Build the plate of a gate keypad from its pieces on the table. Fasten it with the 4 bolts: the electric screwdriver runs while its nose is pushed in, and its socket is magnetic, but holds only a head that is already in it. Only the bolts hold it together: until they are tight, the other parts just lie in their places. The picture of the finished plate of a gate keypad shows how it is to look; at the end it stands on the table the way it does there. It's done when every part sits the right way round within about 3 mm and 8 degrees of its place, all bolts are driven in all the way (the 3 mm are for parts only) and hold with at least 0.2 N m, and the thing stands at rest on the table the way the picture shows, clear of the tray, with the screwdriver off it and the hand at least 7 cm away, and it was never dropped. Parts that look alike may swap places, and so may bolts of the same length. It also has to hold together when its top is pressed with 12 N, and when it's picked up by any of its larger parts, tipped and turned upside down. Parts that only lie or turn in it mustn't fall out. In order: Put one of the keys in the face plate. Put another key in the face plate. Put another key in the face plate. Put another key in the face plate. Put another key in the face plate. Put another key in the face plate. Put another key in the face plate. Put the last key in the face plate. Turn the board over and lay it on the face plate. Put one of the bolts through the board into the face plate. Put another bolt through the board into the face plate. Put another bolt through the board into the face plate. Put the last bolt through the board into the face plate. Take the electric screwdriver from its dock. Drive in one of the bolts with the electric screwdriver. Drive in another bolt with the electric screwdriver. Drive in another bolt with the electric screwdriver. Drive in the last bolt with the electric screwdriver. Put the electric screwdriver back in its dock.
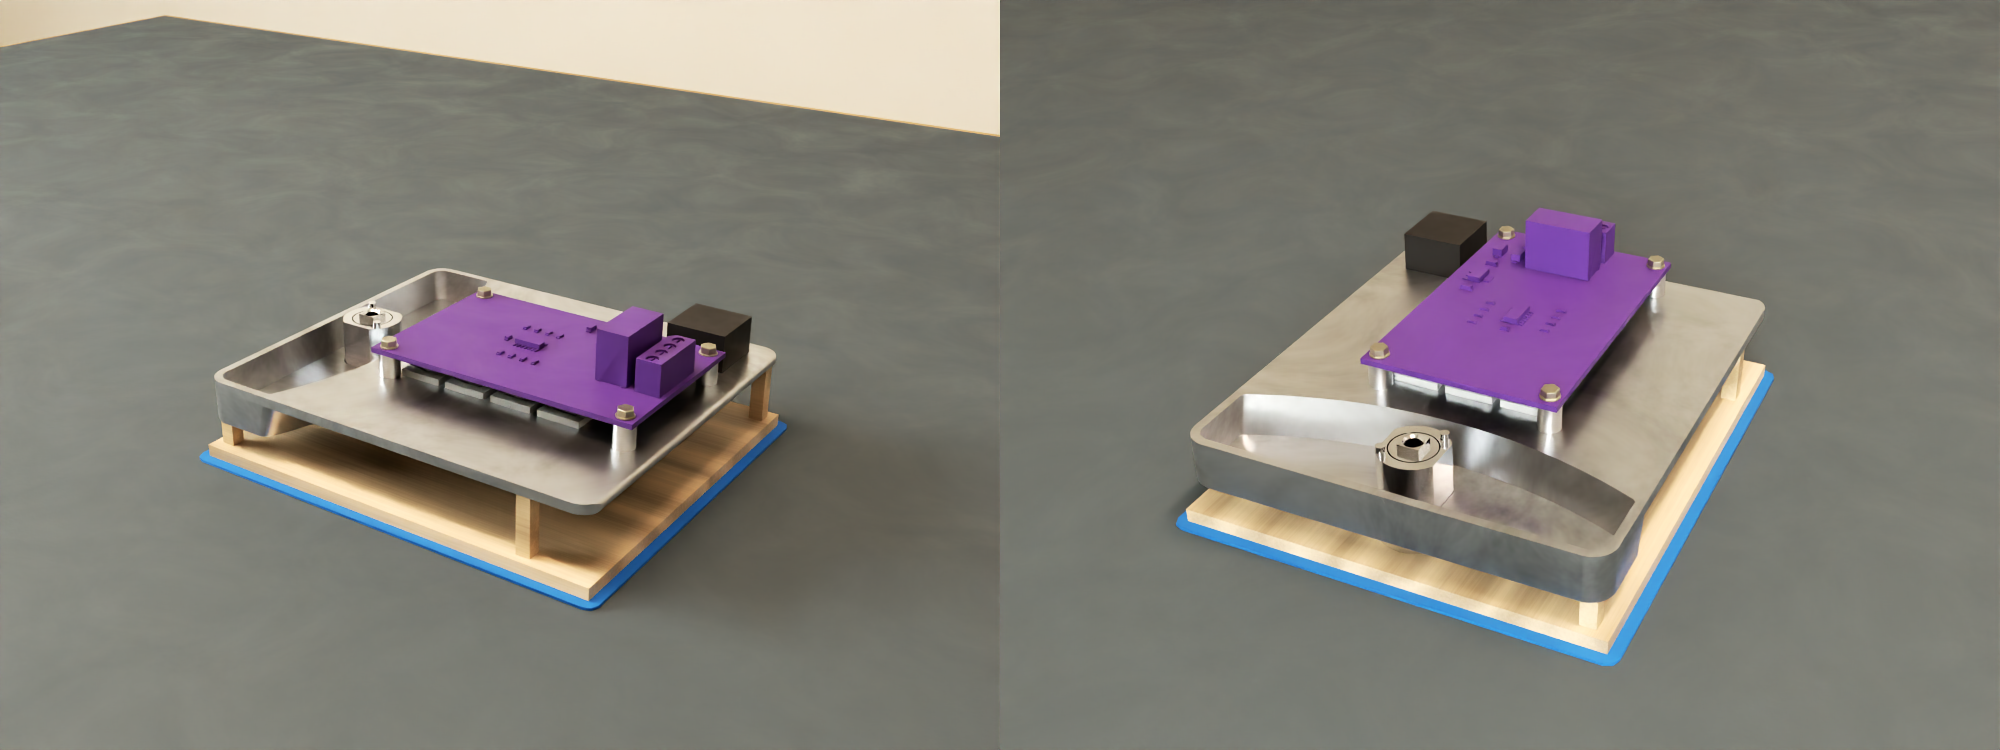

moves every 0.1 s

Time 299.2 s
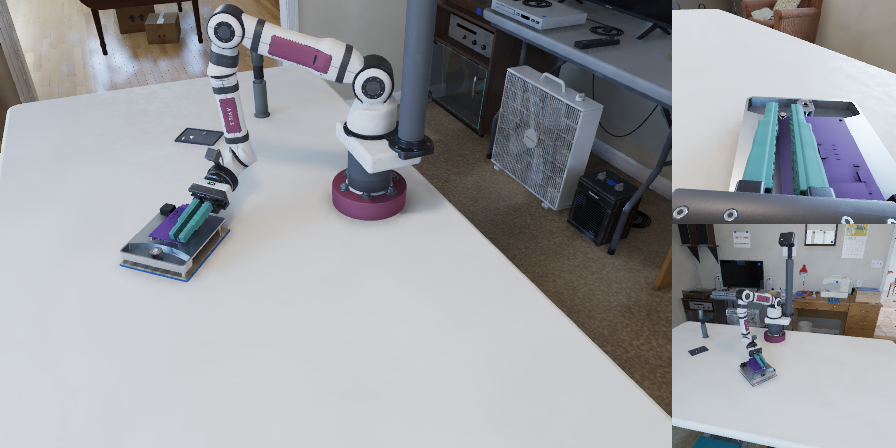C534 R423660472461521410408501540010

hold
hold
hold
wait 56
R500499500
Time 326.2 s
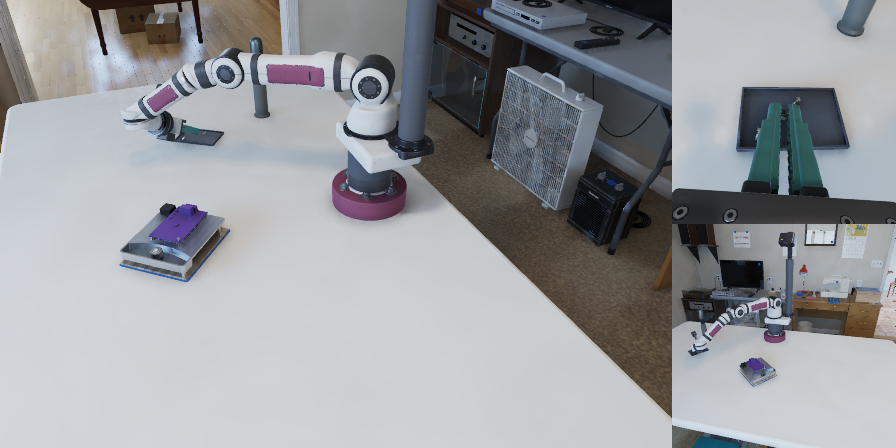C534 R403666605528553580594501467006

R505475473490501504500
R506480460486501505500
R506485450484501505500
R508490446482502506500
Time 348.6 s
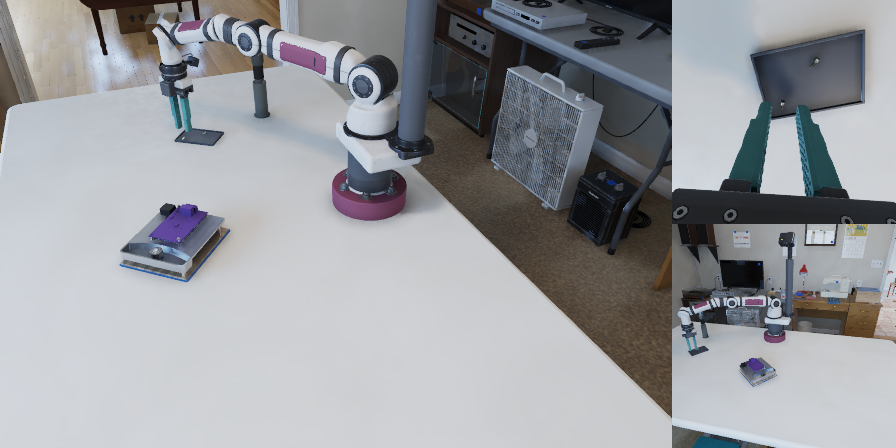C534 R396666603501600502586500449024

R500502500500500500486
R499507501
R499511502500501500500
R500514502
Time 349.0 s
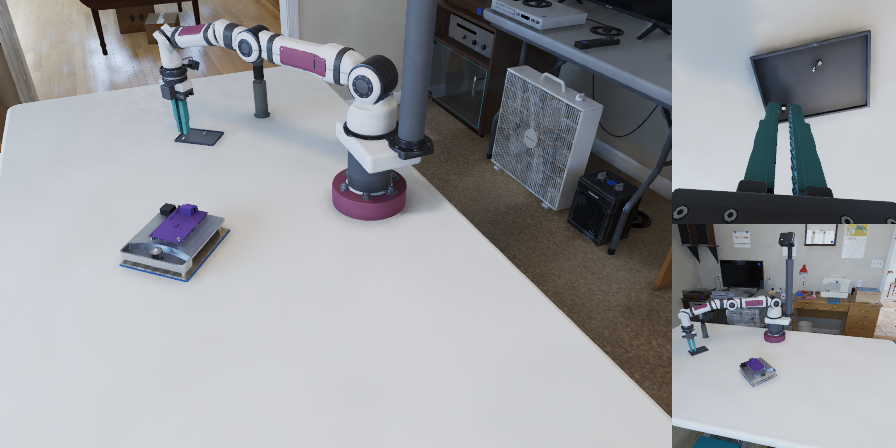C534 R396669603501600502585500448010

R500513501
R500510501
R500506501
R500503501
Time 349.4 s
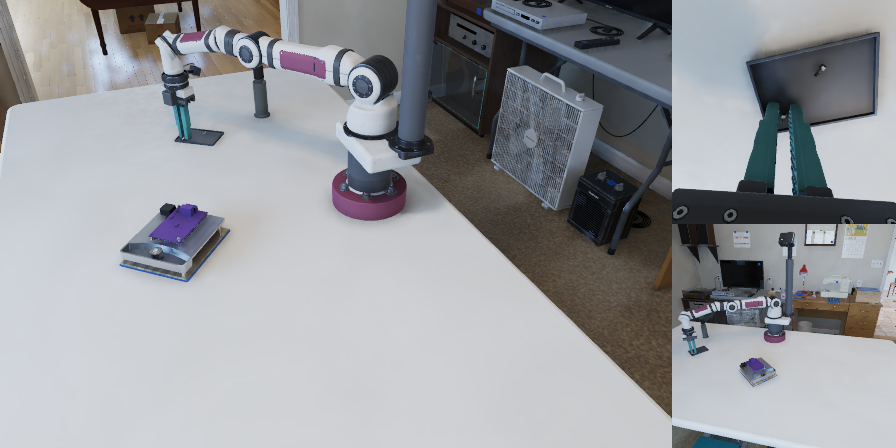C534 R396672604501600502585500448010

hold
R500501500
R500501500500500500490
hold
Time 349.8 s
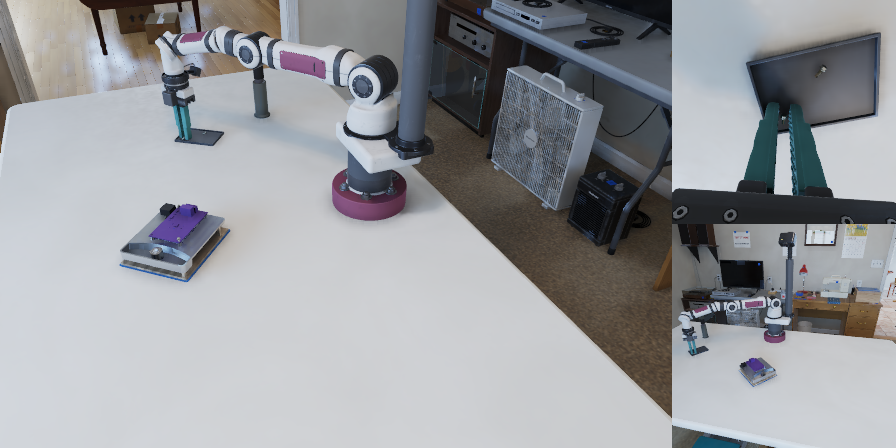C534 R396672604501600502585500448007

hold
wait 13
R500499500
R500493499
R501485497502499500500
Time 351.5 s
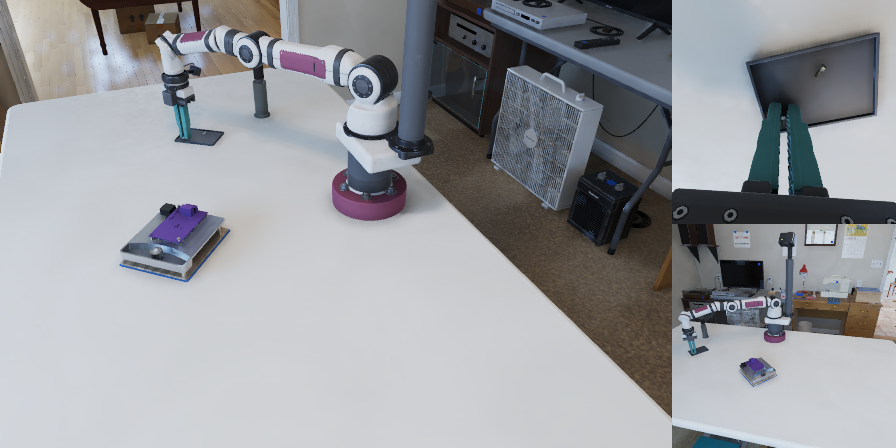C534 R396672604501600502585500448006

R503478491504498499500
R506475483507497498500
R510478475509497497500
R513483467510496497500
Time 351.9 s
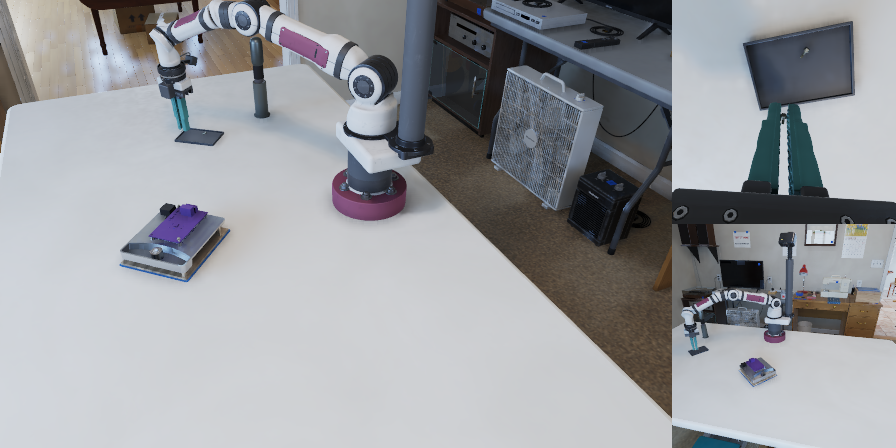C534 R398663598502599511587504451006

R516488458513494496500
R517491450515493495500
R518493447517493494500
R518493447519493494500
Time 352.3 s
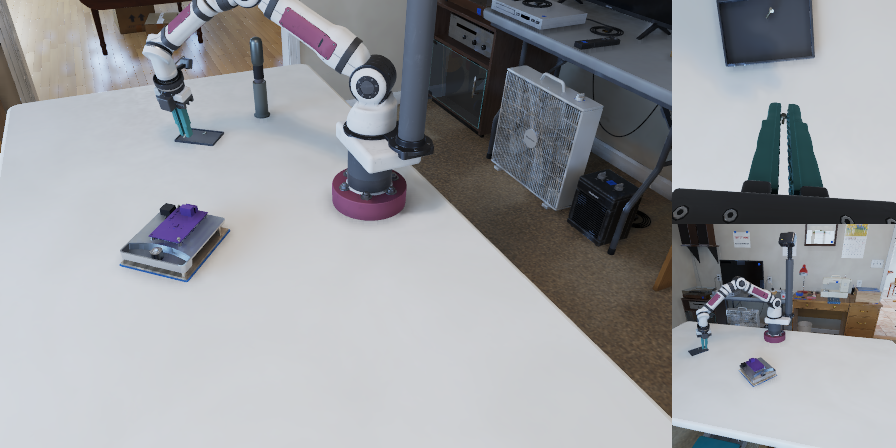C534 R405659579504595532591509461006

R518493449520492494500
R517492449520492494500
R517491448521492495500
R516491447521492495500
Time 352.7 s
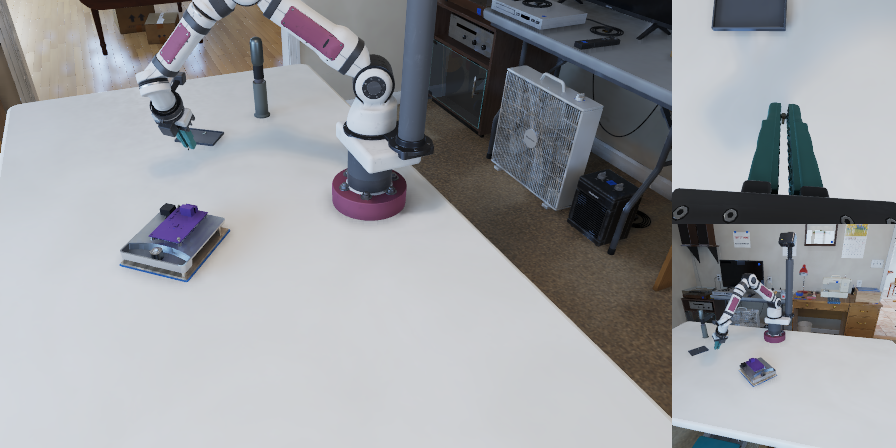C534 R412655558505581558596513475006

R517493447521492494500
R518495447521492494500
R518496446521492495500
R516495445521492495500
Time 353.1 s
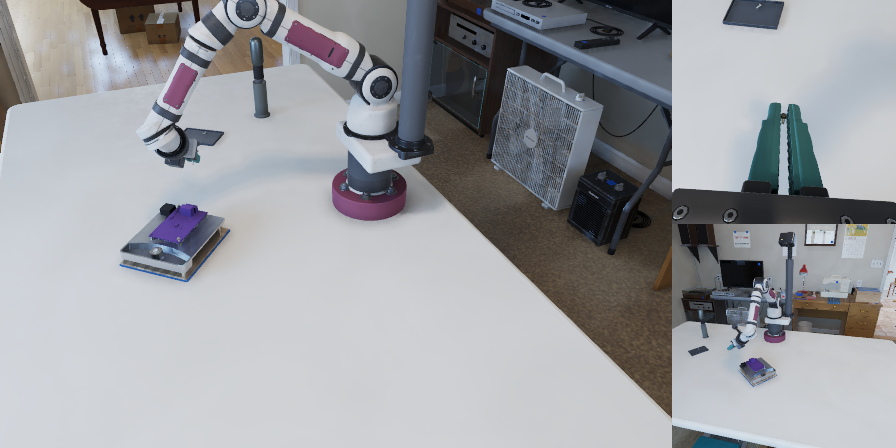C534 R419652536501560580599511491006

R515494446520492495500
R516494446519493495500
R517495448517494496500
R517496451515494496500
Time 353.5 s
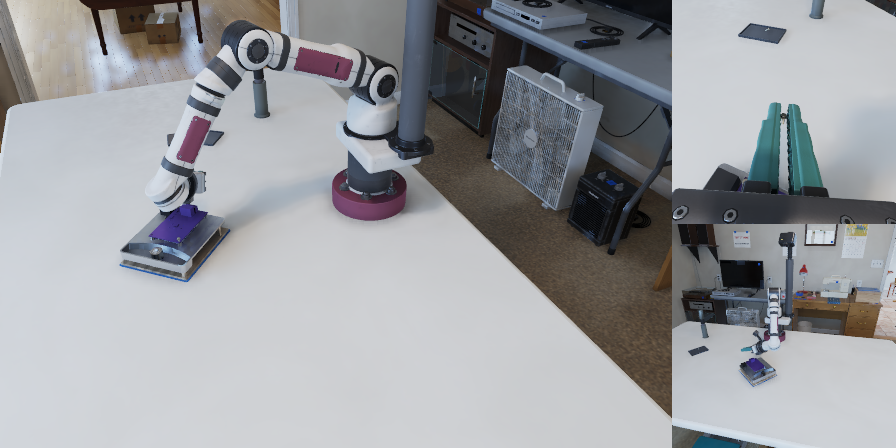C534 R426650515494537593600506504006

R516500458512495497500
R514505465510497498500
R509512476507498499500
R505515487504498499500
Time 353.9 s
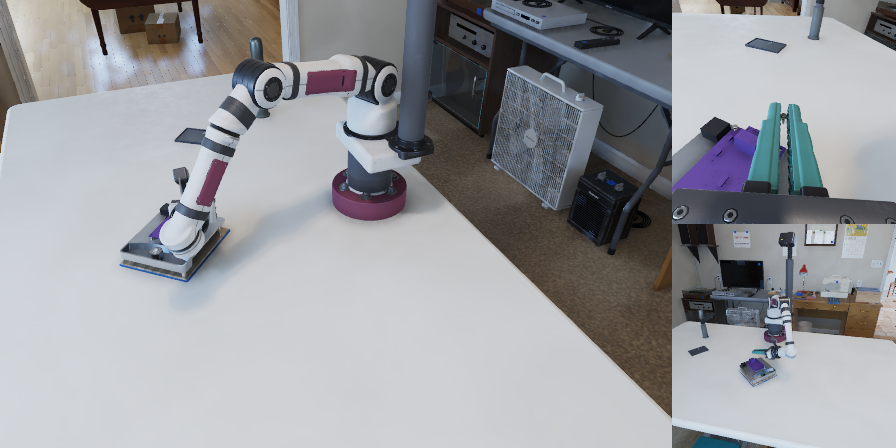C534 R431651500490523597599502510006

R502511495502499499500
hold
hold
hold
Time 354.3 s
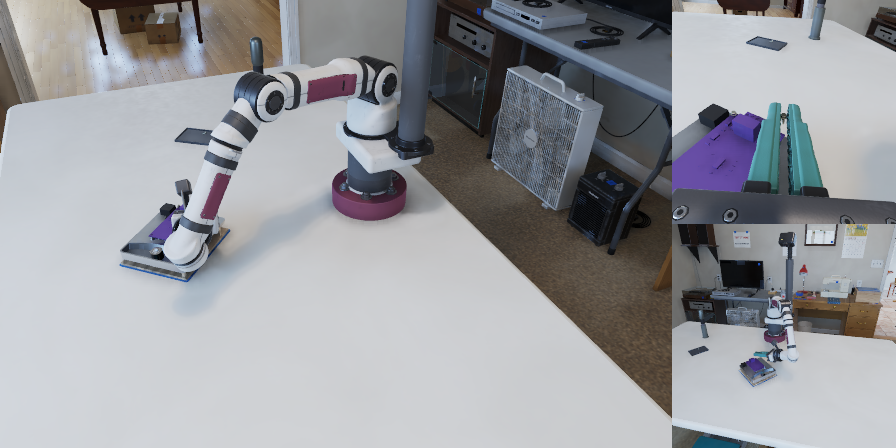C534 R432654499489522597599501511006

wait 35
R500501500
R499504499
R498508499
R498509499
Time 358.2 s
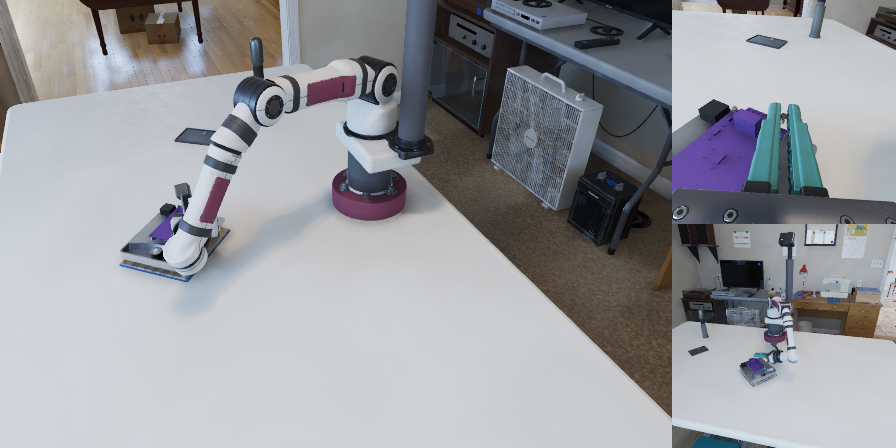C534 R431656499489522597599500511006

R499508500
R500505500
R500504500
R500503499
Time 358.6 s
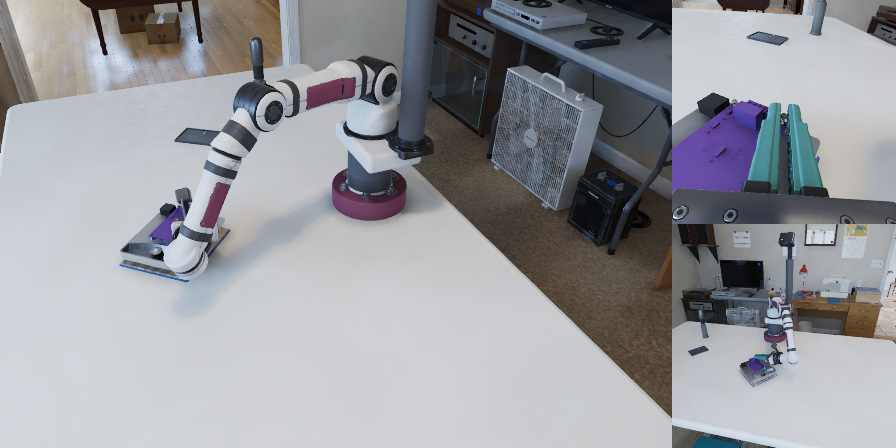C534 R431658499489522597599501511006

R499503500
hold
R499502500
R499502500
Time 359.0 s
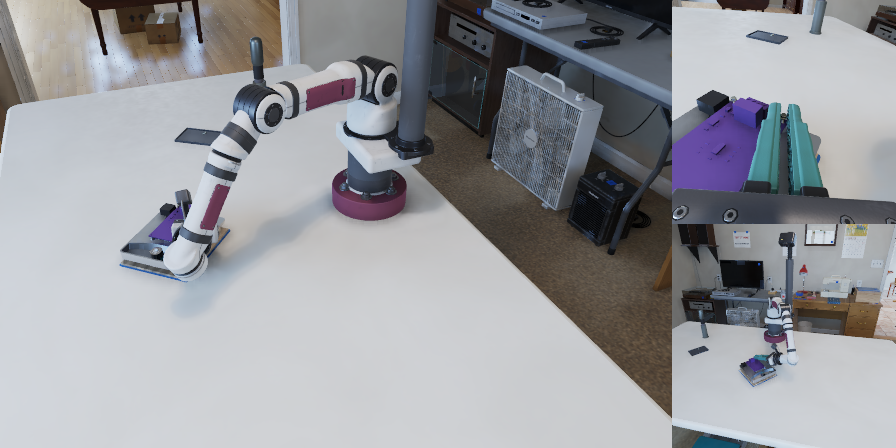C534 R431659499489522597599500511006

R500503500
hold
hold
hold
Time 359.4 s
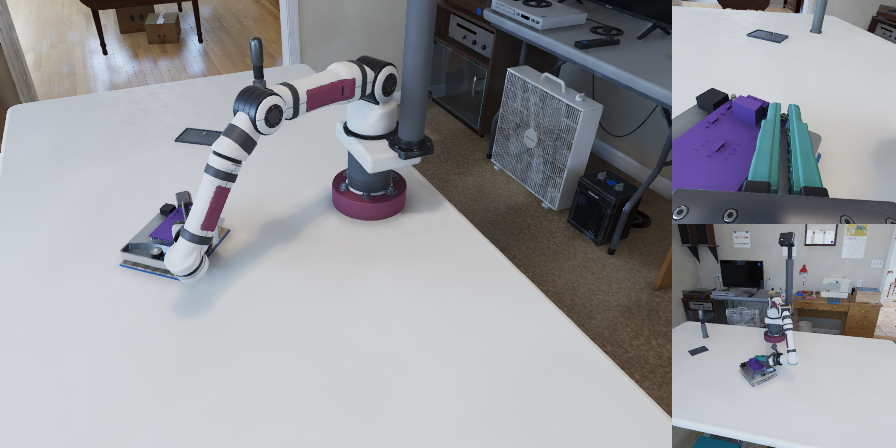C534 R431660499489522597599501511006

hold
hold
hold
hold
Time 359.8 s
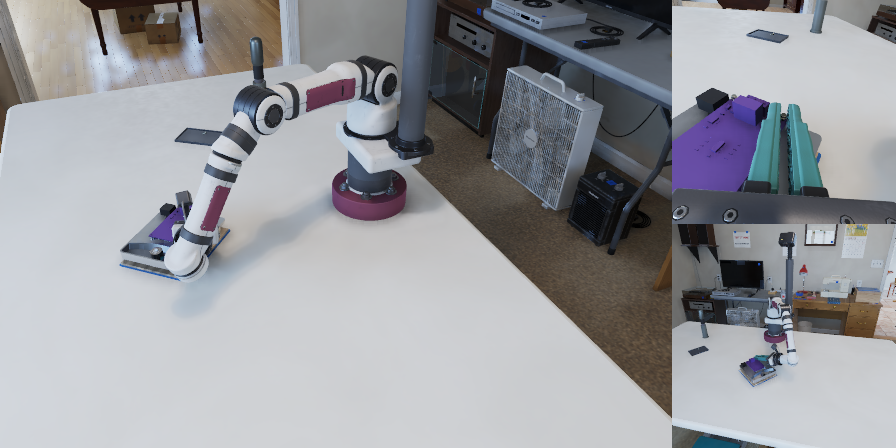C534 R431660499489522597599500511006

hold
R500500501
hold
R500501500
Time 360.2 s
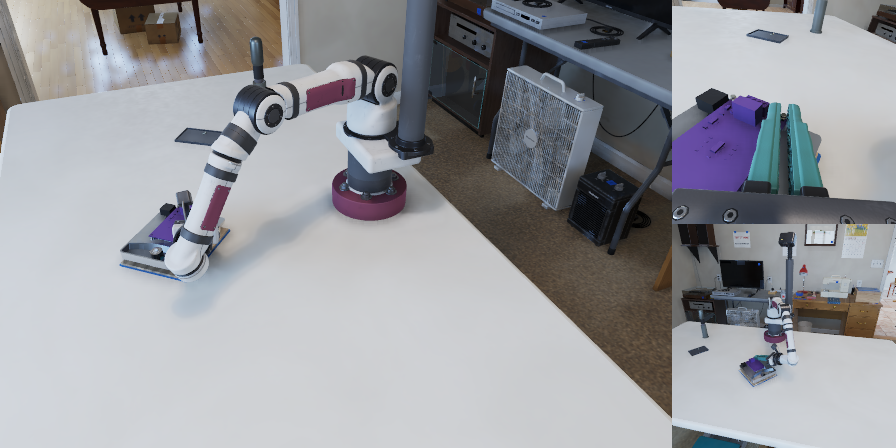C534 R431659499489522597599501511006

R500502500500500500514
R500501500500500500504
hold
R498501500
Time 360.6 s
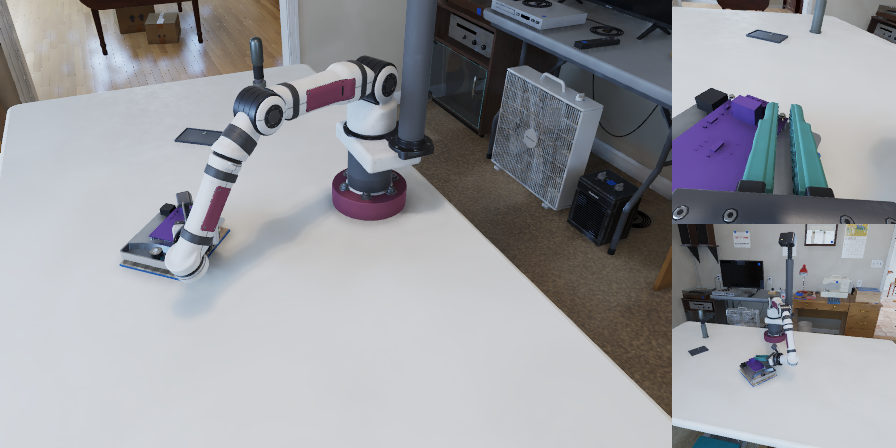C534 R431660499489521597599501511010

hold
hold
hold
hold
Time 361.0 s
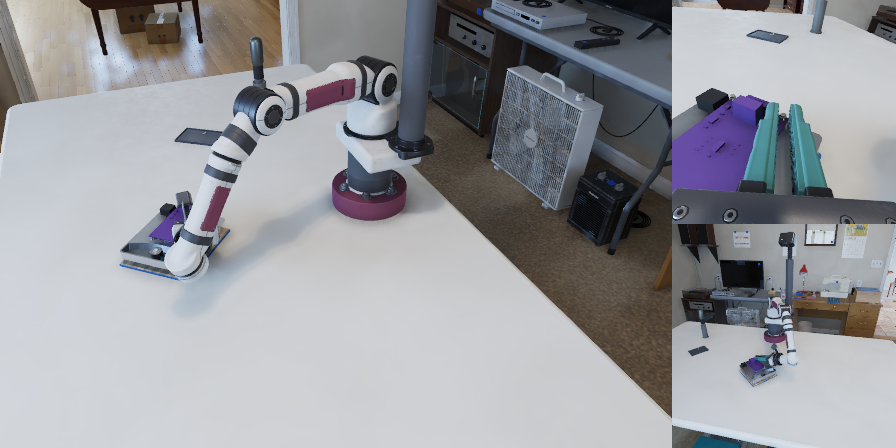C534 R431660499489521597599501511010

hold
hold
hold
hold
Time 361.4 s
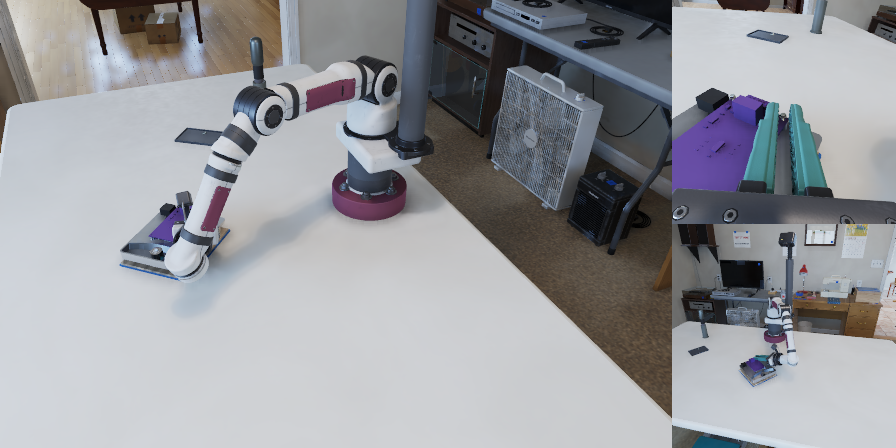C534 R431660499489521597599501511010

hold
hold
hold
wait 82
R500499500
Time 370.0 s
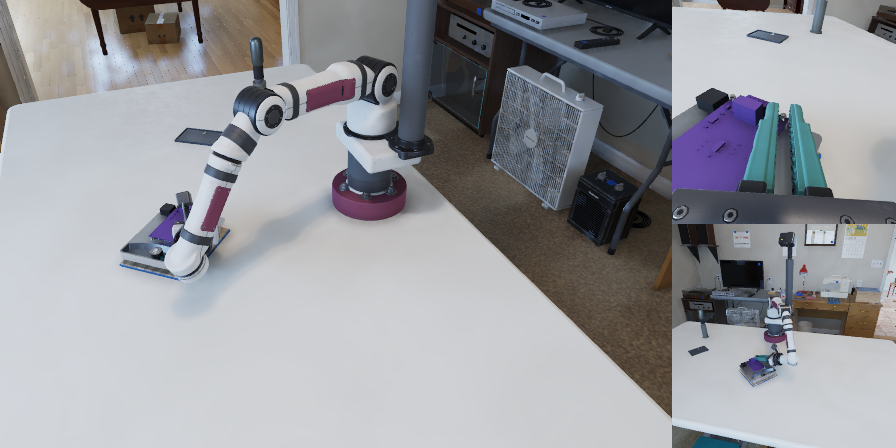C534 R431660499489521597599501511010

R500494498
R499488500499501501500
R498484507498502501500
R496485519496503502514
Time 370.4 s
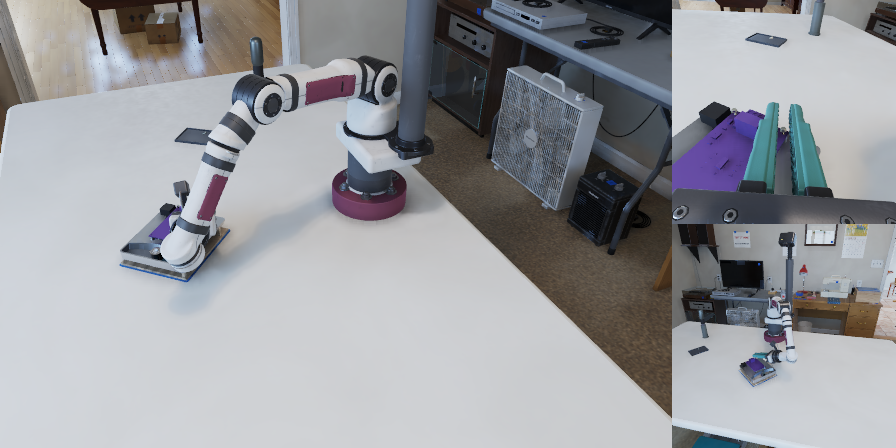C534 R431655501490524597600502510010

R493491532493505504500
R491499543489508505500
R490504550486511506500
R490505553484512508500
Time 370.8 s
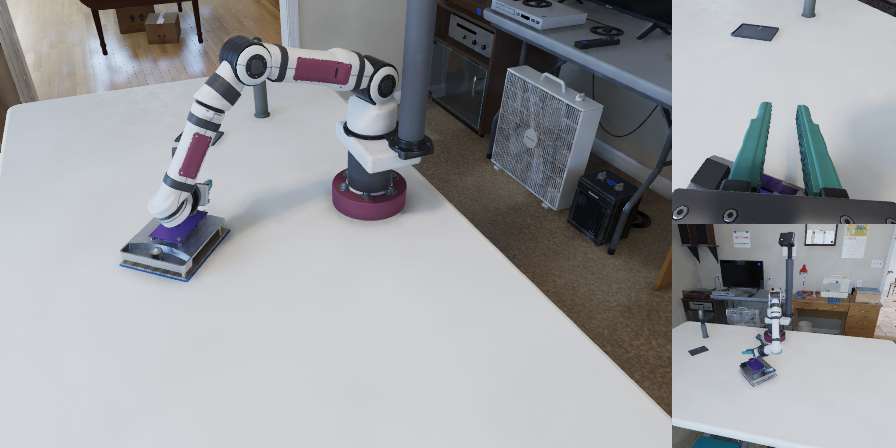C534 R427654519499539592599510497024

R490505553483513509500
R489505552482514509500
R487506553480515509500
R487506554480515510500
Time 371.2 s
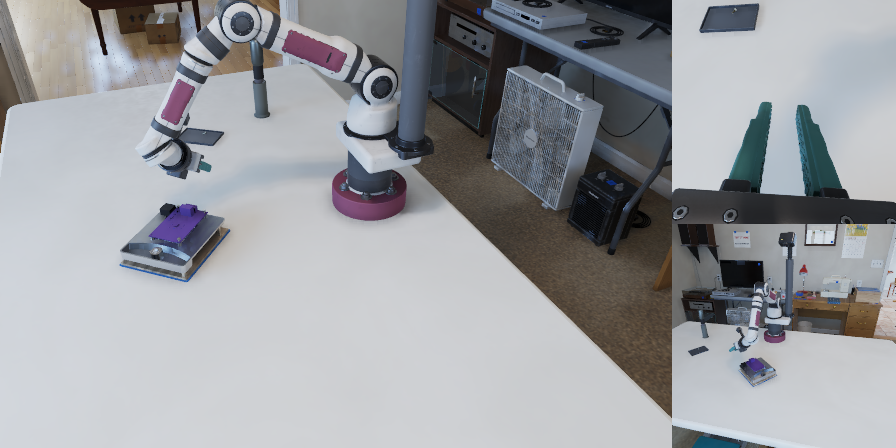C534 R422657540511562578595518473024

R489506555480515511500
R490505554479515511500
R488505554479515510500
R485504554480515510500
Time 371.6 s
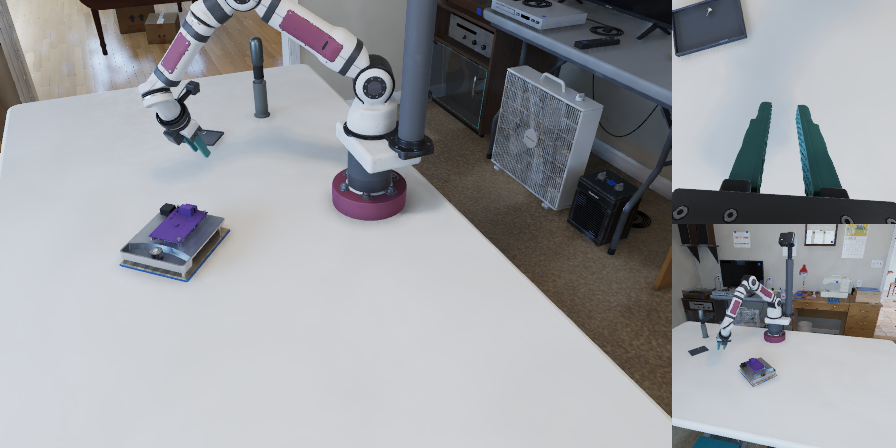C534 R418659562515583553583518448024

R485503555480514510500
R486502556481514511500
R486501557482514510500
R487502556483513510500
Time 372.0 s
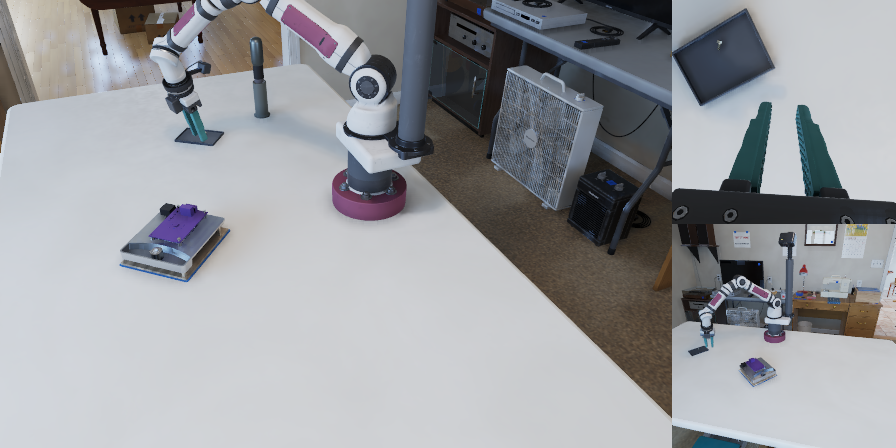C534 R412660584511596525568511428024

R487504555484511509500
R488506551486510508500
R489507545489508506500
R492509535492506505500
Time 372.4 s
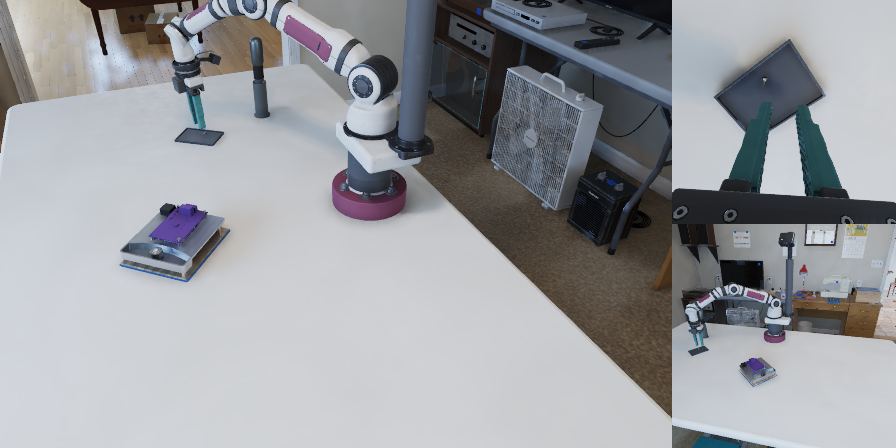C534 R407662603505600505557502418024

R495511525495504504500
R497510516497503503500
R498506508
hold
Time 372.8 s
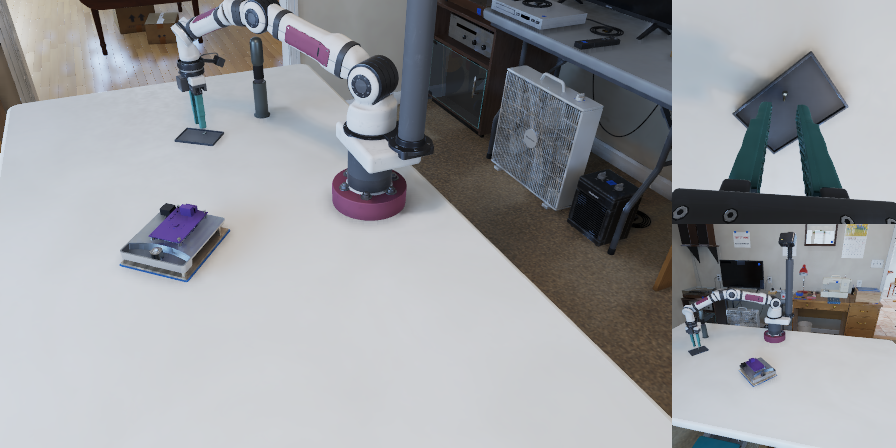C534 R406665609502600501554500416024

hold
hold
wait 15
R500501500500500500486
R500504500
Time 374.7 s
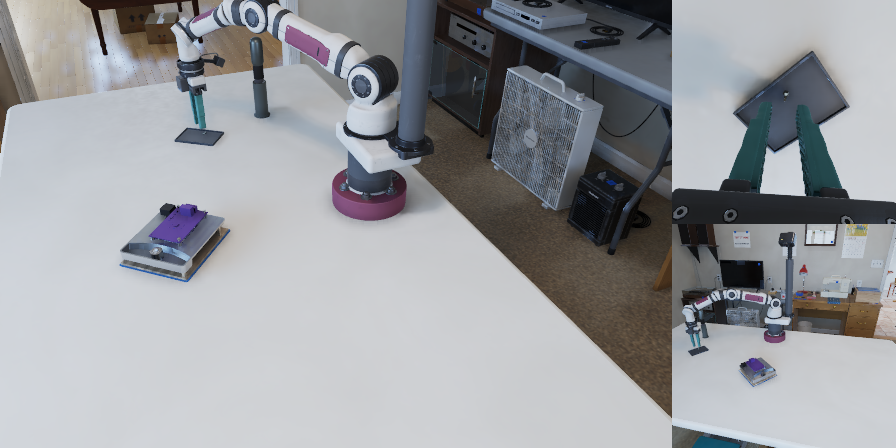C534 R406666609502600501554500416024

R500508501500501500500
R500511501500502500500
R500513500
R501511500500501500500
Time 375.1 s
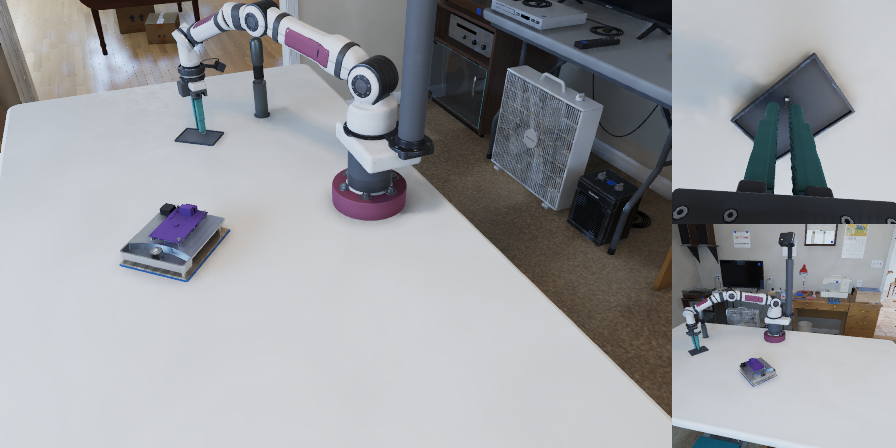C534 R406670609502600501553500415010

R502508500500501500500
R502506499
R501504499
hold
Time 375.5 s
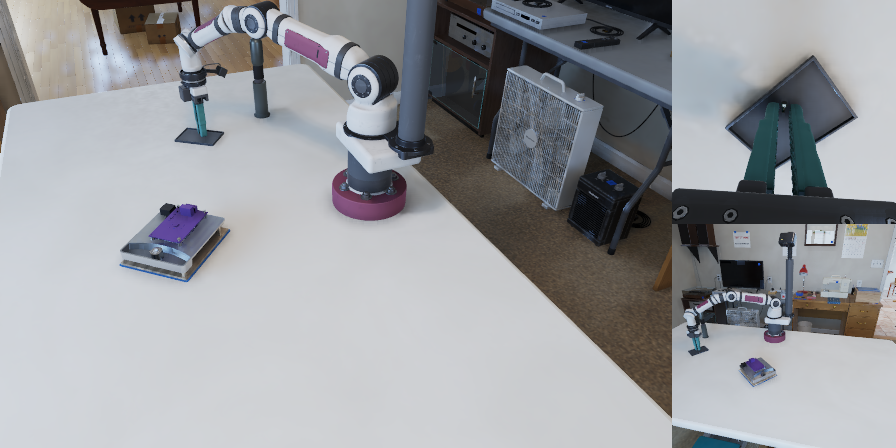C534 R407672609502600501552500414010

hold
R500500500500500500490
hold
hold
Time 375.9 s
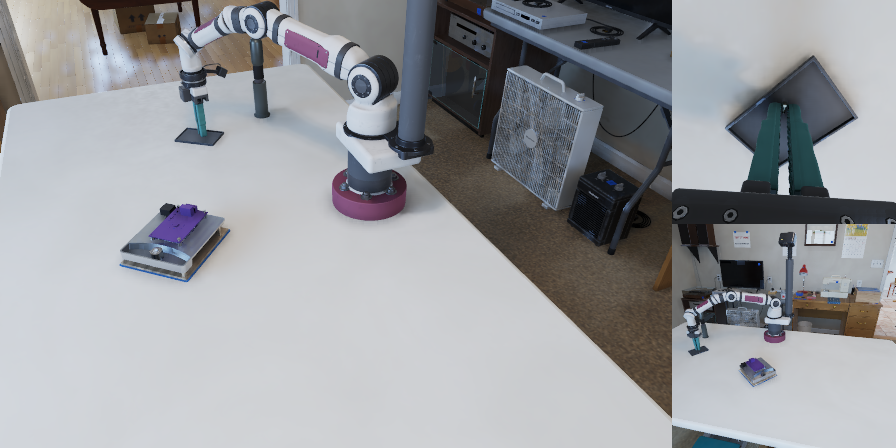C534 R407672609502600501552500414006

hold
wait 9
R500498500
R500495500
R499493498500499500500
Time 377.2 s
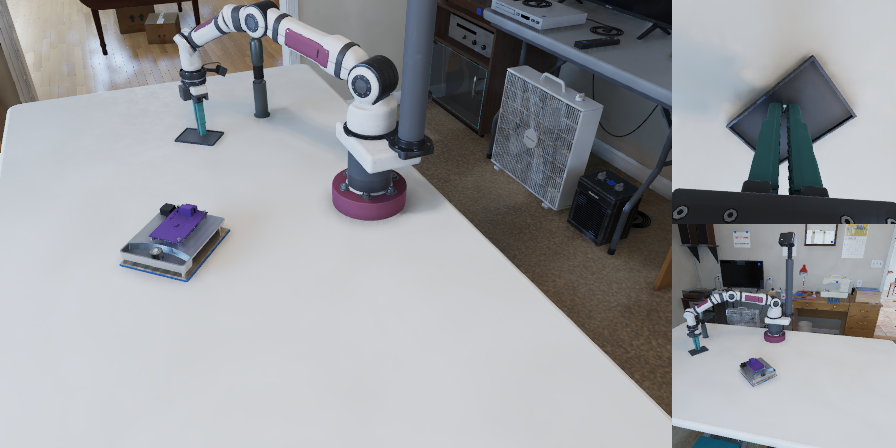C534 R407671609502600501552500415006

R497496494500498500500
R496500492500498500500
R497505494
R498506497500499500514
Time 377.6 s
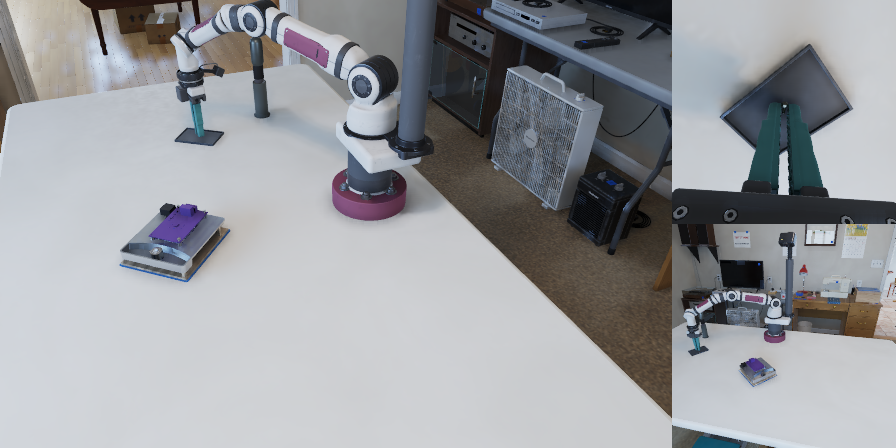C534 R406672606502600501554500416006

R499504499500499500506
R500501500
hold
hold
hold
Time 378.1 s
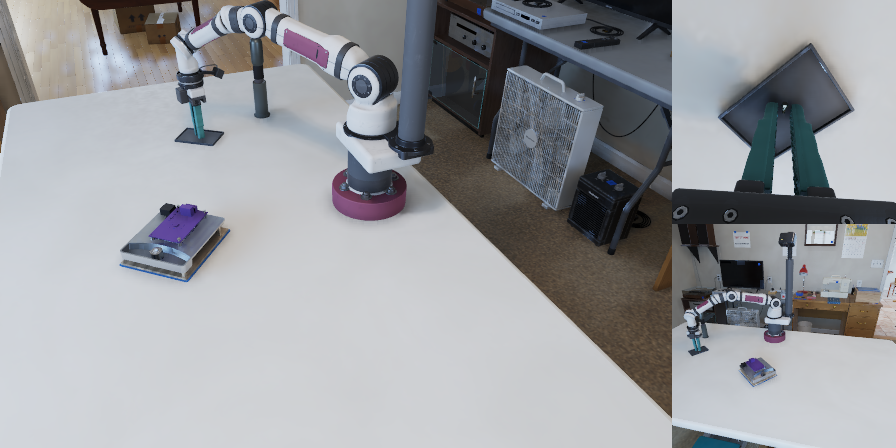C534 R406672606502600501554500416012

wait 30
R500495500
R500488501500501500500
R502482502500502500500
R504481503500503500512
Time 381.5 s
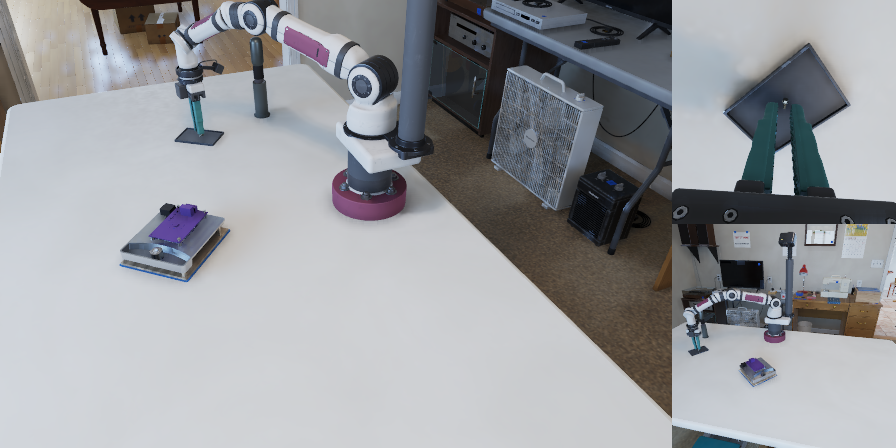C534 R406668606502600501553500415012

R506488504
R508498504500502500500
R506503502
hold
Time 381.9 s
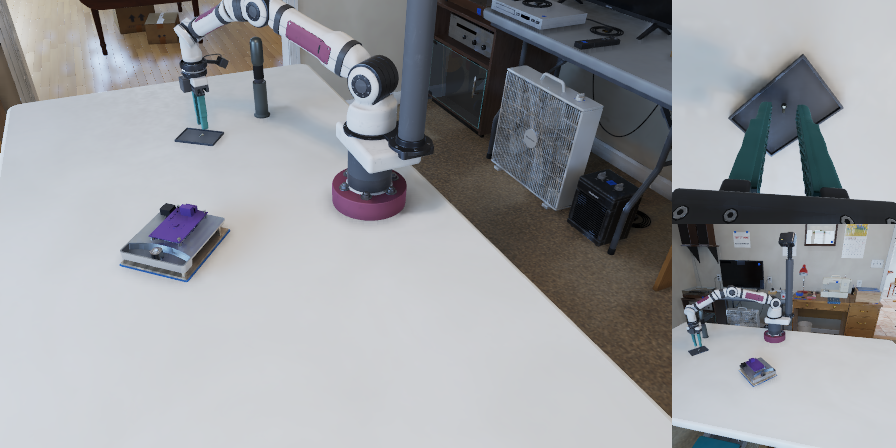C534 R408666608501600502551501414024

hold
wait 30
R500500501500500500486
R500506501
R500512500500499500500
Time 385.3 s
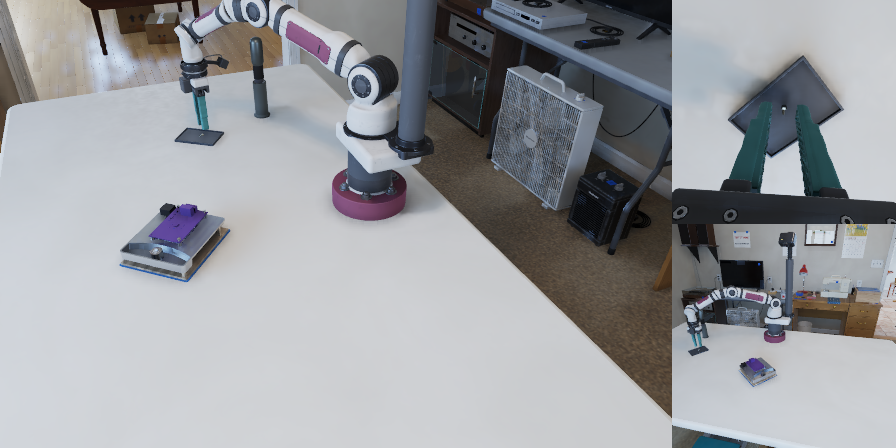C534 R408667608502600501551500414017

R499515500
R498512500
R499509500
R500505500
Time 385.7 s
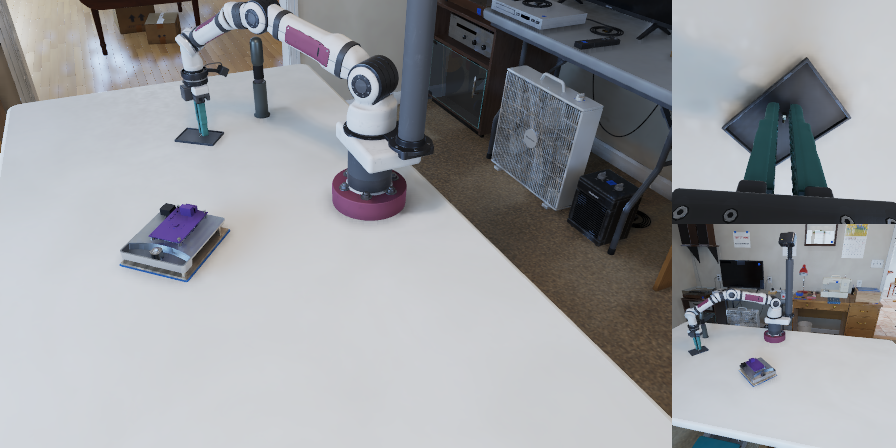C534 R408672608502600501552500414010

hold
hold
hold
R499500500500500500490
hold
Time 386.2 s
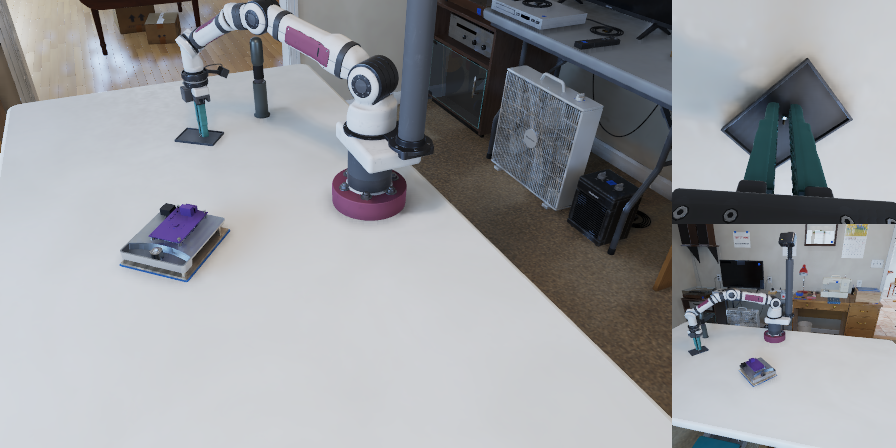C534 R408672608502600501552500414010

hold
hold
hold
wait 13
R500497499499500500500
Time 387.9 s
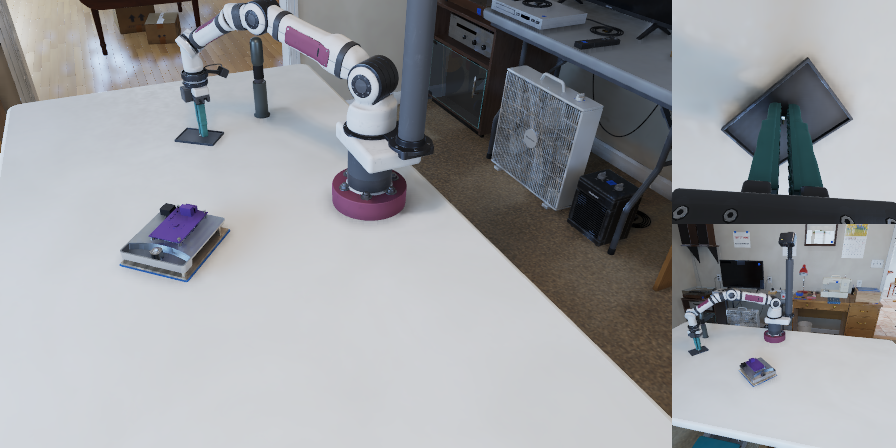C534 R408672608502600501552500414006

R500489497499501500500
R500481492498503499500
R500475483495507497500
R501476470492511495500
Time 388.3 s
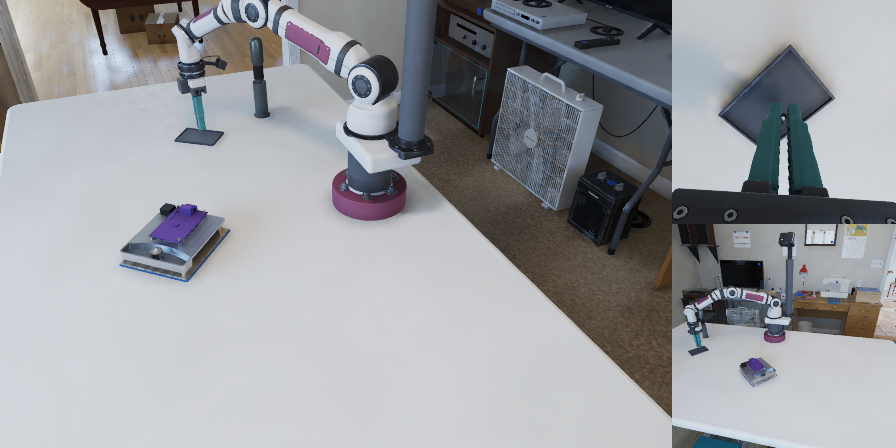C534 R408664603504600497546496411006

R501480456490514493500
R501486447488516492500
R501492443487518490500
R500496442486519488500
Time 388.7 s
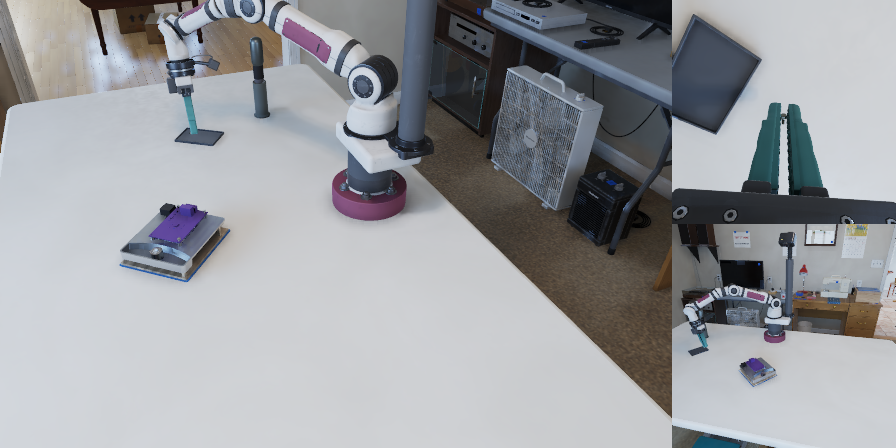C534 R408659582512597480522478405006

R500496442486520487500
R500495443486520486500
R500495444487521484500
R501495444487521482500
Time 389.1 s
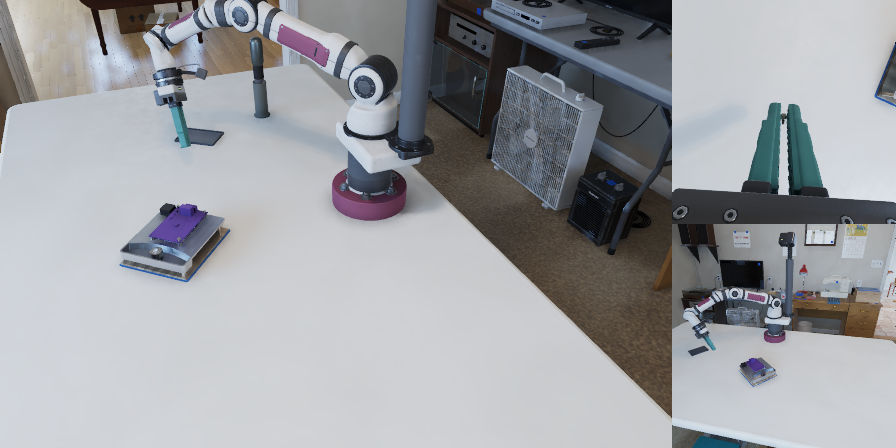C534 R408657559523588459489461409006

R501495444487520481500
R502495444488519480500
R501494444488518479500
R501494444489517478500
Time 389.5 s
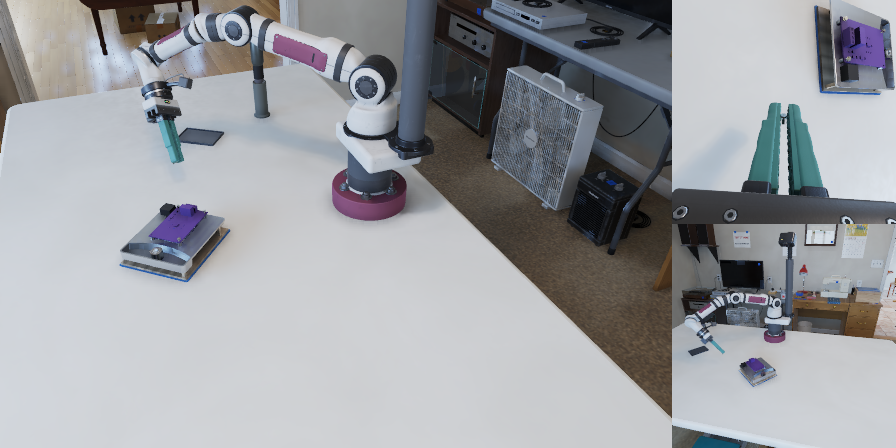C534 R409655537532573439454456423006

R500494445489516477500
R500494445490516476500
R499494443491515476500
R498494442492513476500
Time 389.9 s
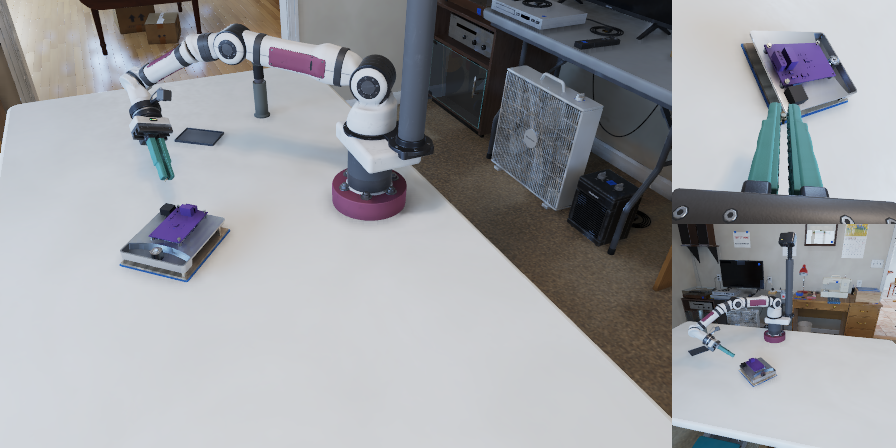C534 R409652514539553424427468440006

R499494442492511476500
R501495442492509477500
R502497443493508479500
R501500447494507481500
